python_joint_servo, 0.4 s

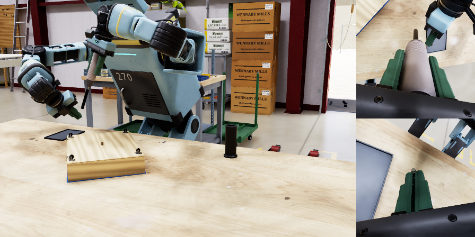R joints 117 14 -108 82 135 -99 13, 373 -63 854, -78 -8 -62, -51 65 56, 2. L joints 128 34 -70 130 98 -88 98, 372 55 1047, 18 -29 -94, -3 -96 29, 33. Torso joints 375. Base. Camera 1254 1145 1168, -77 -60 -22, -61 79 -1
right.servo_j([2.035, 0.246, -1.880, 1.427, 2.350, -1.721, 0.220])
right.gripper.move(0.002)
left.servo_j([2.231, 0.585, -1.226, 2.263, 1.718, -1.542, 1.718])
left.gripper.move(0.033)
torso.move(0.375)
base.move(0.000, 0.000, 0.000)

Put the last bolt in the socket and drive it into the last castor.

right.servo_j([2.040, 0.249, -1.908, 1.384, 2.444, -1.672, 0.453])
right.gripper.move(0.000)
left.servo_j([2.226, 0.587, -1.229, 2.265, 1.714, -1.539, 1.718])
left.gripper.move(0.001)
torso.move(0.377)
